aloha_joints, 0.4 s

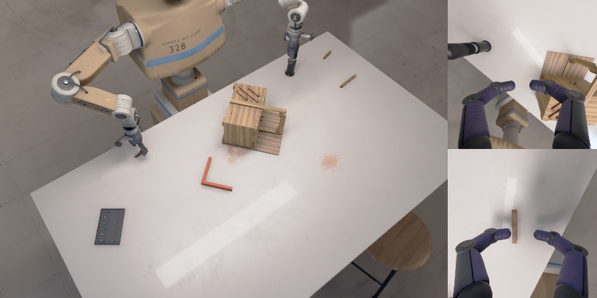R joints 105 70 -128 127 -66 -12 -46, 259 -398 778, 0 0 -100, -99 -17 0, 36, tips 0 -26 131, 0 26 131. L joints 141 38 -130 105 -74 33 -70, 385 325 1008, 1 0 -100, 78 -63 1, 22, tips 0 19 130, 0 -19 131. Torso joints 445. Base. Camera 1191 -621 2135, -44 33 -84, 59 81 0
[2.465, 0.656, -2.262, 1.837, -1.295, 0.584, -1.215, 0.17, 0.000, 0.019, 0.130, 0.000, -0.019, 0.131, 1.831, 1.216, -2.235, 2.221, -1.156, -0.207, -0.809, 0.28, 0.000, -0.026, 0.131, 0.000, 0.026, 0.131, 0.445, 0.000, 0.000, 0.000]

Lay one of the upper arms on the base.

[2.465, 0.655, -2.262, 1.838, -1.295, 0.584, -1.216, 0.17, 0.000, 0.020, 0.130, 0.000, -0.019, 0.130, 1.813, 1.201, -2.236, 2.200, -1.138, -0.210, -0.825, 0.28, 0.000, -0.026, 0.131, 0.000, 0.026, 0.131, 0.445, 0.000, 0.000, 0.000]
